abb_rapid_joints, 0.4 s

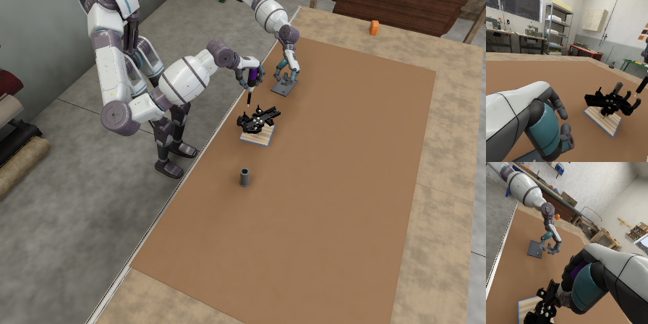R joints 64 48 -42 120 66 -70 -2, 643 -116 1053, 13 4 -99, 55 83 10, 25, tips 21 37 152, 33 82 154, 9 83 153. L joints 60 49 -56 92 98 -43 10, 699 133 880, -28 -63 -73, -92 38 2, 2, tips 24 -42 133, 27 -75 135, 8 -54 92. Torso joints 511. Base. Camera 1094 -1167 2033, -25 54 -80, 91 42 0
T_ROB_R: MoveAbsJ [64.5,48.1,-42.4,119.6,66.4,-69.8,-2.2], vmax, fine, tool0;
T_ROB_R: g_MoveTo 25.2;
T_ROB_R: Set_thumb [21.0,36.9,152.1];
T_ROB_R: Set_index [32.9,82.1,153.6];
T_ROB_R: Set_middle [8.8,82.9,153.5];
T_ROB_L: MoveAbsJ [60.0,49.3,-56.0,92.3,97.9,-42.7,9.6], vmax, fine, tool0;
T_ROB_L: g_MoveTo 2.3;
T_ROB_L: Set_thumb [23.8,-41.8,132.6];
T_ROB_L: Set_index [26.6,-74.6,135.1];
T_ROB_L: Set_middle [8.4,-54.3,92.5];
Set_torso [510.7];
Set_base [0.0,0.0,0.0];

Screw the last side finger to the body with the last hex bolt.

T_ROB_R: MoveAbsJ [60.7,49.0,-43.2,119.2,63.9,-66.7,-3.1], vmax, fine, tool0;
T_ROB_R: g_MoveTo 9.9;
T_ROB_R: Set_thumb [22.9,59.8,144.8];
T_ROB_R: Set_index [31.8,72.5,151.4];
T_ROB_R: Set_middle [9.0,70.9,148.5];
T_ROB_L: MoveAbsJ [62.6,54.5,-62.4,103.4,57.1,-44.8,45.0], vmax, fine, tool0;
T_ROB_L: Set_index [26.5,-74.5,134.9];
T_ROB_L: Set_middle [8.0,-54.7,91.8];
